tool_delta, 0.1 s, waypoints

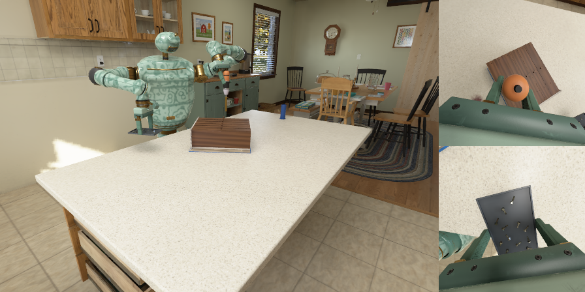R -382 366 1224, 0 100 0, -25 0 -97, 96. L 41 144 1433, 36 86 -36, -70 -1 -71, 35. Base. Camera 1240, 0 35 94, 100 0 0

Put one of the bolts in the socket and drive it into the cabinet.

R502501537500500500484 L500499498500500499465 B500500500
